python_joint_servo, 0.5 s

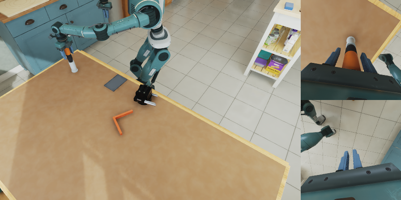R joints 59 72 -64 127 -99 93 -17, 349 -290 163, 0 0 -100, 94 -34 0, 13. L joints 83 21 -85 47 -96 87 -8, 623 205 151, 0 0 -100, -57 -82 0, 62. Torso joints 396. Base. Camera 206 1409 1019, -9 -63 -77, -99 14 0
right.servo_j([1.036, 1.253, -1.121, 2.214, -1.733, 1.618, -0.305])
right.gripper.move(0.013)
left.servo_j([1.449, 0.359, -1.490, 0.819, -1.680, 1.518, -0.145])
left.gripper.move(0.062)
torso.move(0.396)
base.move(0.000, 0.000, 0.000)

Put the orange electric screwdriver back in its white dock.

left.servo_j([1.537, 0.370, -1.469, 0.846, -1.654, 1.615, -0.131])
